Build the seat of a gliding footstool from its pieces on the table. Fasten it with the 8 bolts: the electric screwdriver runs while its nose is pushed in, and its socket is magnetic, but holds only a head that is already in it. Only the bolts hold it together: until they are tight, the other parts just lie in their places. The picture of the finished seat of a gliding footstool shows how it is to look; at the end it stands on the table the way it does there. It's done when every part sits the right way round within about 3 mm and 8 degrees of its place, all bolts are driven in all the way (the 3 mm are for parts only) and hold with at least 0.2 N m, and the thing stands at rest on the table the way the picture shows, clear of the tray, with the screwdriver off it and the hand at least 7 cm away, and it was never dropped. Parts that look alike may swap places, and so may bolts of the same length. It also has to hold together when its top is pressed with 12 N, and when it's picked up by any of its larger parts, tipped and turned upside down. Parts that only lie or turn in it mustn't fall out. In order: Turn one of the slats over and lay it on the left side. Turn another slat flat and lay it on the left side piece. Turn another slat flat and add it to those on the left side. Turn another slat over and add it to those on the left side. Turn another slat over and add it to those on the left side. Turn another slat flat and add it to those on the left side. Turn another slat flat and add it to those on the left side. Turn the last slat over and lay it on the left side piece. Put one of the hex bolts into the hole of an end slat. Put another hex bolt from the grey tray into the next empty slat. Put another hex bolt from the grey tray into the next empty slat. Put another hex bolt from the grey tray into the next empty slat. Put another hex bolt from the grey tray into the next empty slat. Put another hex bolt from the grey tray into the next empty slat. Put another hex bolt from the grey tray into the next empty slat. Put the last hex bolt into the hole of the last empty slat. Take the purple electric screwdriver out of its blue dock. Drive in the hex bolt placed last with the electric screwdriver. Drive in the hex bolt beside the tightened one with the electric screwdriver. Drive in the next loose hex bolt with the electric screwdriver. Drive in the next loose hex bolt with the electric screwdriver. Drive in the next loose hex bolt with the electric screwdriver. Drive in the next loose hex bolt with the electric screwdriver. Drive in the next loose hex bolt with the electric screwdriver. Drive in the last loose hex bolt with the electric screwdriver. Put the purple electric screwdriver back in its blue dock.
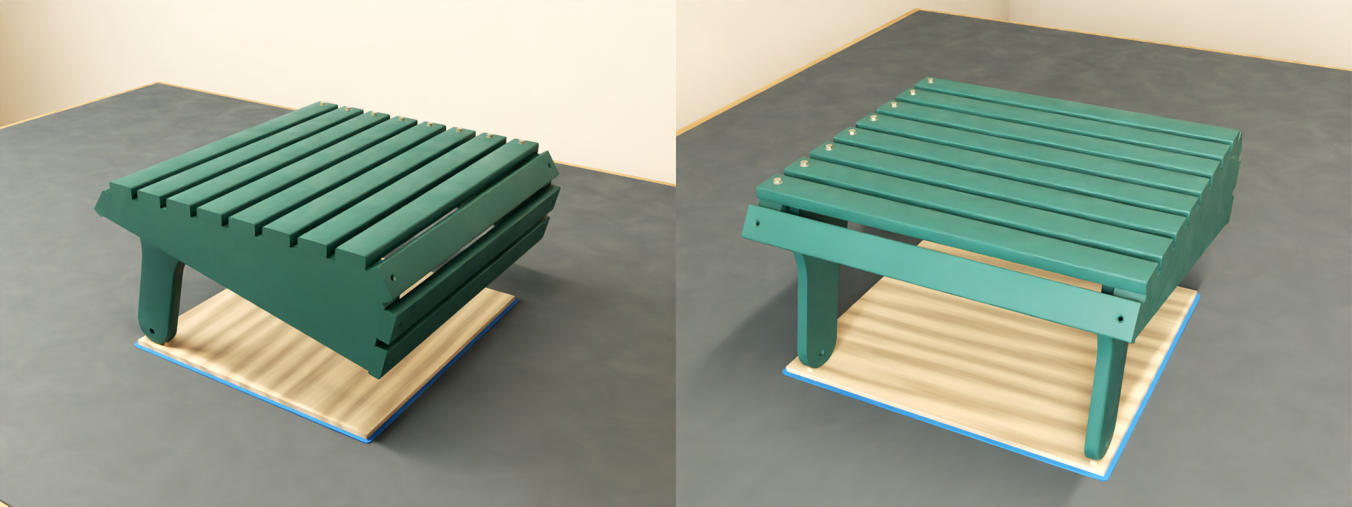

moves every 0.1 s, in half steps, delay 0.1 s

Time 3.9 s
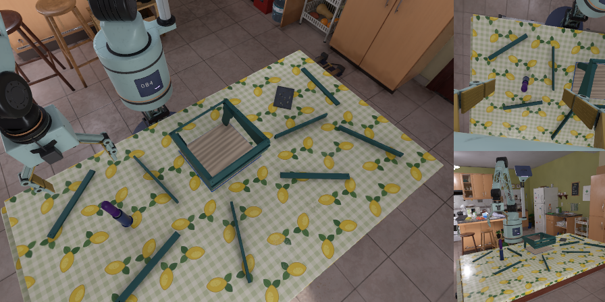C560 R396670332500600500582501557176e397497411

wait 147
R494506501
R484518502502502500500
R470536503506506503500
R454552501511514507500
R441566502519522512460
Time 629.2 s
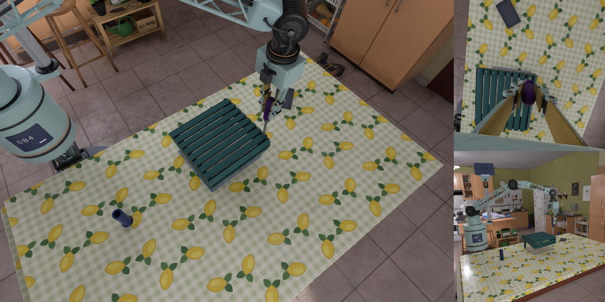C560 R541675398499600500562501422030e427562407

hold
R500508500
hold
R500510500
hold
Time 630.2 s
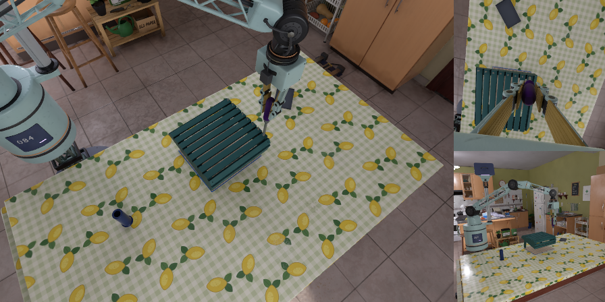C560 R541676398499600500562501422030e428562407

hold
hold
hold
hold
hold
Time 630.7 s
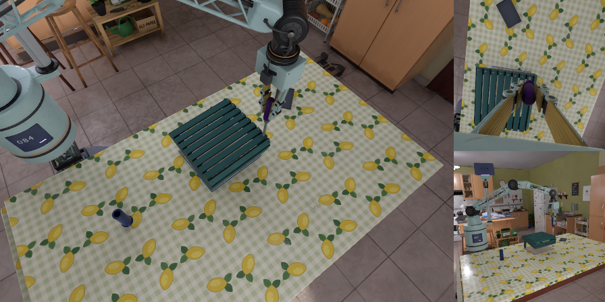C560 R541676398499600500562501422030e428562407

hold
hold
hold
R500510502
hold
hold
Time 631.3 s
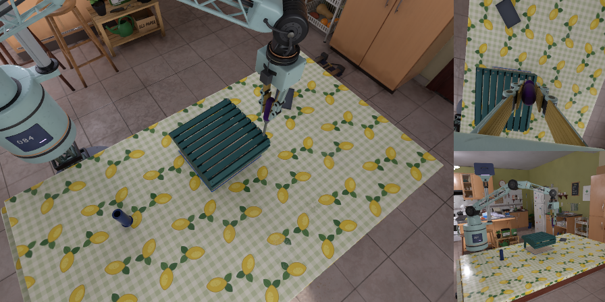C560 R541676398499600500562500422030e428562407

R500508500
hold
hold
hold
hold
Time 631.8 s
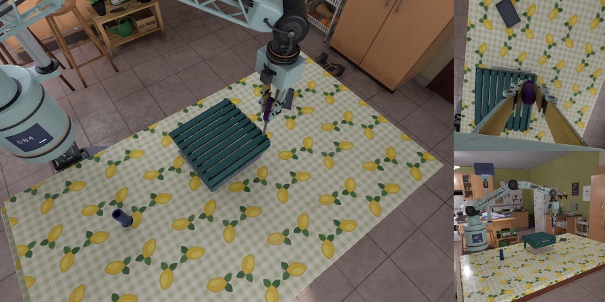C560 R541676398499600500562500422030e428562407

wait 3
R500500500
R500484500
R489476507
R474472517
R465476523
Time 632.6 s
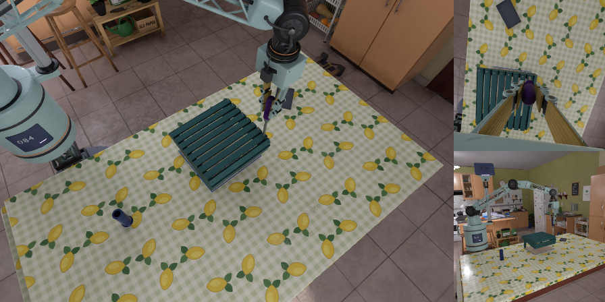C560 R539673399499600500562501422030e425557408

R468490519
R479500512
R489500507
hold
hold
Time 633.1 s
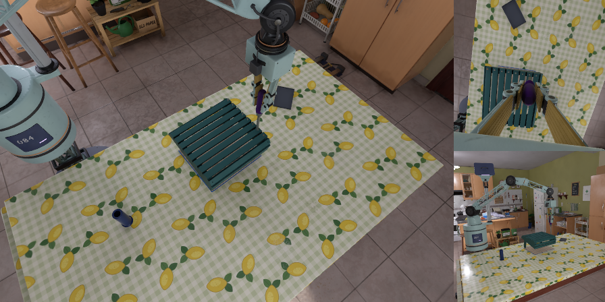C560 R533671403500600500562500422030e422551410

hold
hold
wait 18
R502498502
R506500505
R509500507
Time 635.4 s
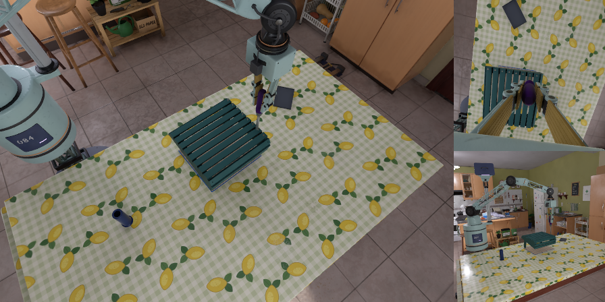C560 R534671403499600500562501422030e422551410

R509502509
R507502507
R504500504
R502500502
R500500500
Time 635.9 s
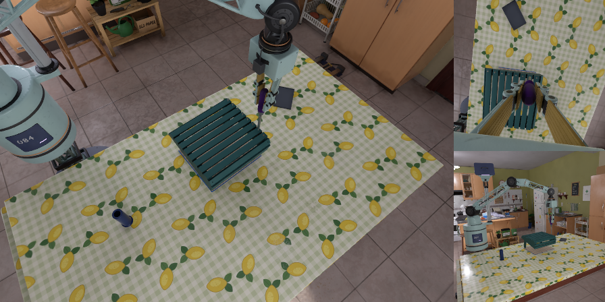C560 R535672404499600500562501422030e423553411

R500502500
R500502500
hold
R500502500
R500502500
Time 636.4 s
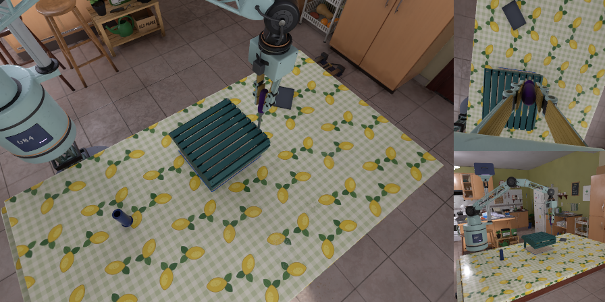C560 R535673405499600500562501422030e423554411

R500504500
R500506500
R500508500
R500508500
R500510500
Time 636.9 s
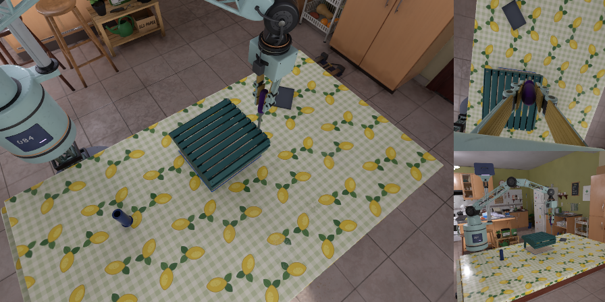C560 R535673405500600500562501422030e424554411

R500510500
R500510500
R500510500
hold
R502510500
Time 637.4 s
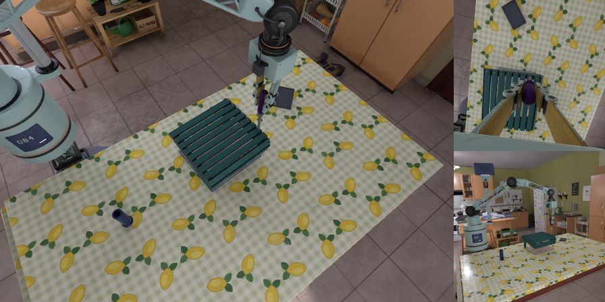C560 R535674404499600500562501422030e424554411

hold
hold
R500508500
hold
hold
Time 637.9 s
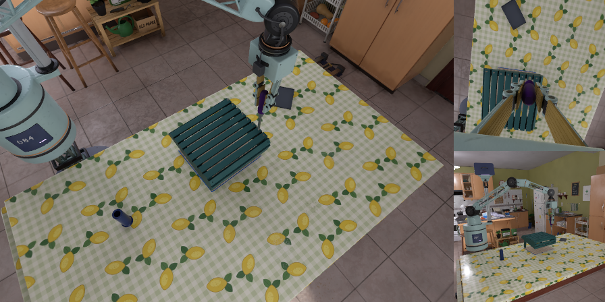C560 R536674405499600500562500422030e424555411

hold
R500508500
hold
hold
hold
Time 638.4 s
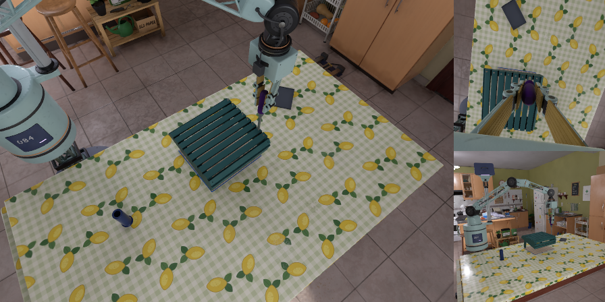C560 R536674405499600500562500422030e424555411

hold
hold
hold
hold
hold
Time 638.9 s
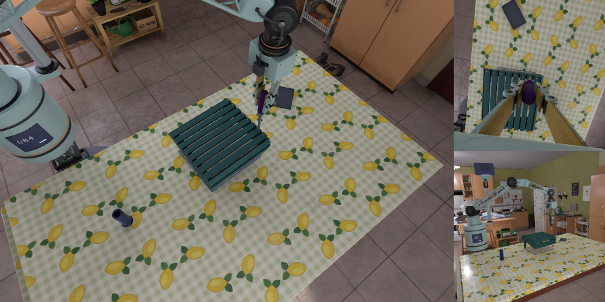C560 R536674405499600500562501422030e424554411

hold
hold
hold
hold
hold
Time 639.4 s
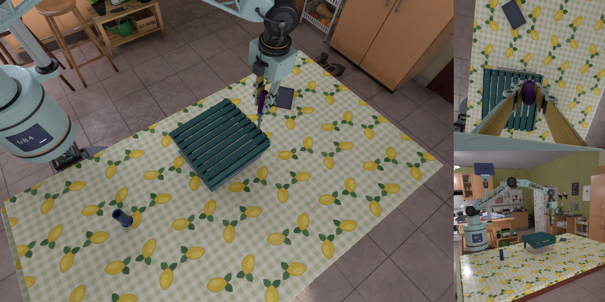C560 R536674405499600500562501422030e424555411

hold
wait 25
R500508500
hold
hold
R500508500
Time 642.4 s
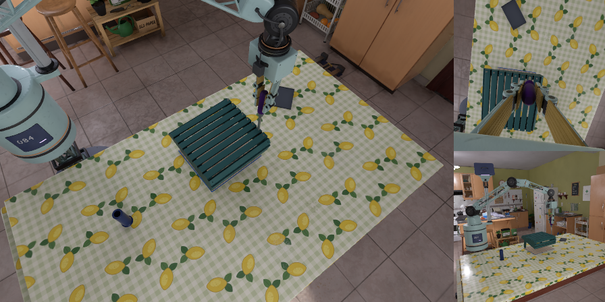C560 R536675405499600500562501422030e424554411

hold
hold
hold
hold
hold
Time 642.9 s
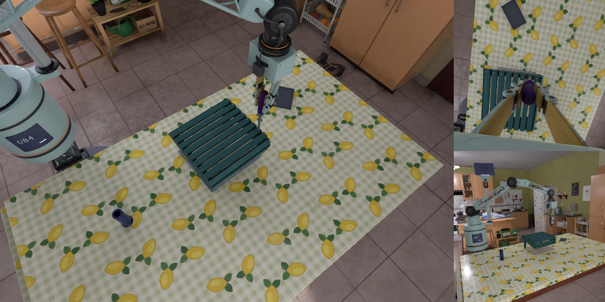C560 R535675405499600500562501422030e424554411

R500508500
hold
hold
hold
R498508498
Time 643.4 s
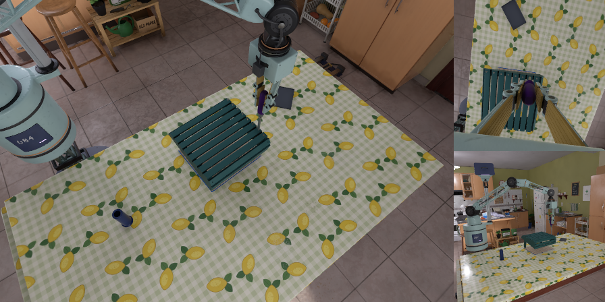C560 R535675405499600500562501422030e424555411

R500508498
hold
hold
R500508502
hold
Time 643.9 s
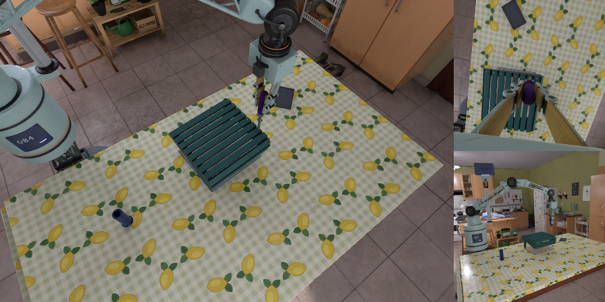C560 R536675404499600501562501422030e424555410

R500508500
hold
R500510500
hold
hold
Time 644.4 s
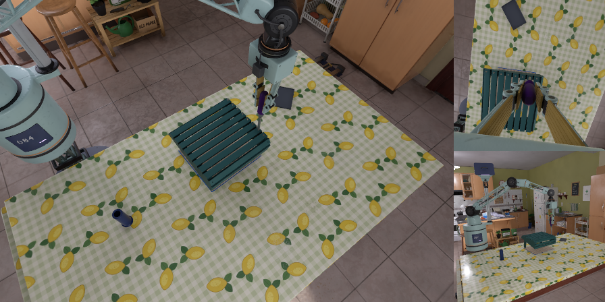C560 R535675404499600500562501422030e424555410

hold
hold
hold
hold
R500510500
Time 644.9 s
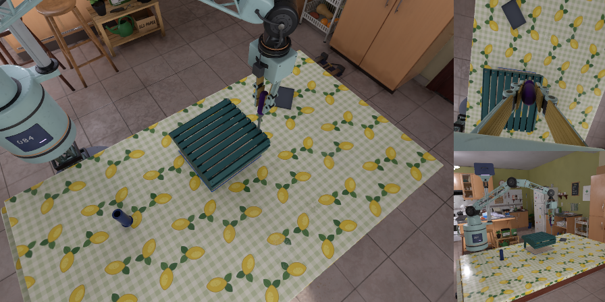C560 R536675405499600500562501422030e424555411

hold
hold
hold
R500510500
hold
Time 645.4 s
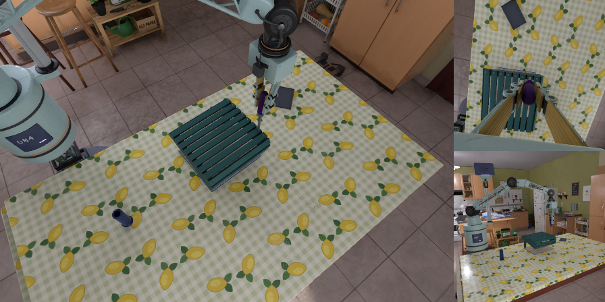C560 R536676405499600500562501422030e424555411

hold
hold
hold
R500510498
hold
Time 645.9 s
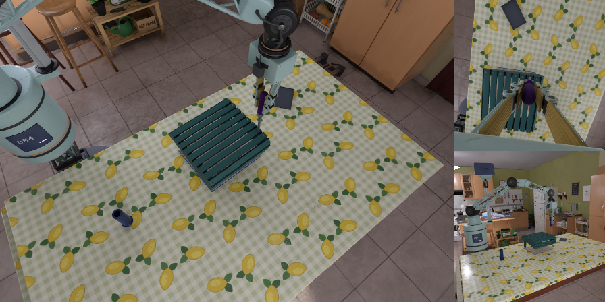C560 R536676404499600500562501422030e424555410

R500510500
R500510500
hold
hold
hold
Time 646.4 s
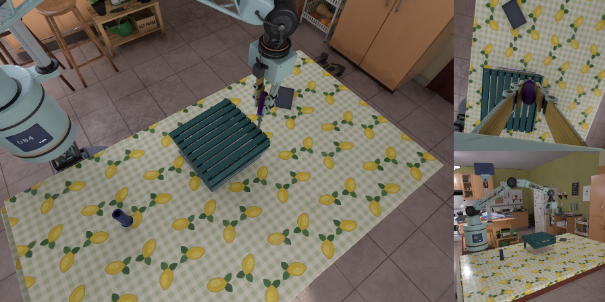C560 R536676404499600501563501422030e424555410

hold
hold
hold
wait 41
R500506500
R500492500
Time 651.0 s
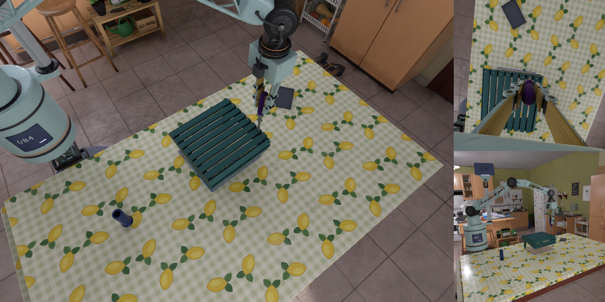C560 R536676404499600501562501422030e424555410

R494478503
R479474512
R466472521
R467486523
R474496517
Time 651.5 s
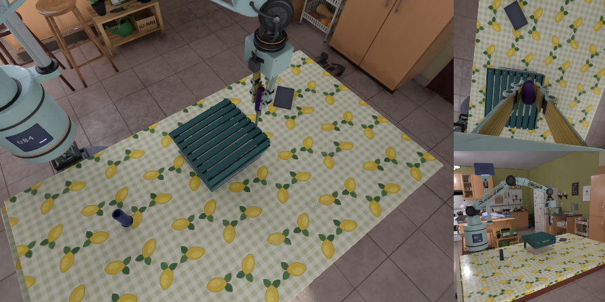C560 R531671407501600500562500422030e419546413

R485500506
hold
R500498500
hold
hold
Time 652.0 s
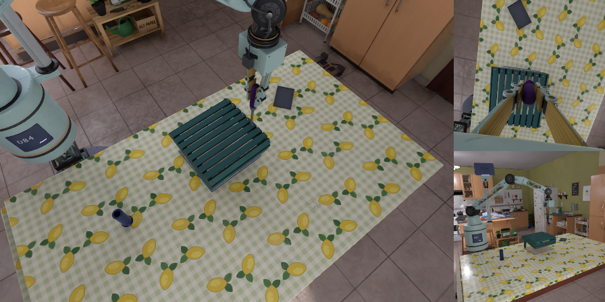C560 R528671409499600500562501422030e418545413

hold
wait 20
R502500502
R505500507
R509502509
R507502507
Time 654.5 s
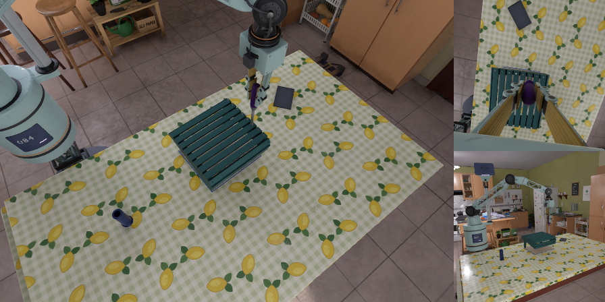C560 R529671410499600500562501422030e419546414

R506502505
R504500504
R502502502
hold
R500502500
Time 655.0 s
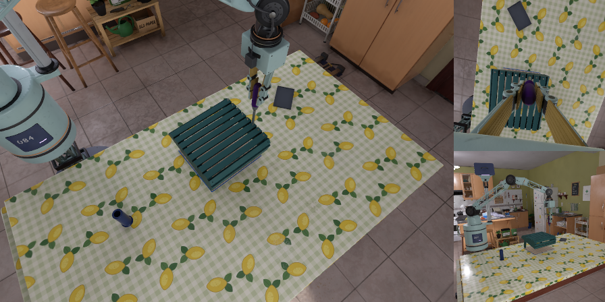C560 R530673411499600500562501422030e420547414

hold
R500502500
R500502500
R500502500
R500506500
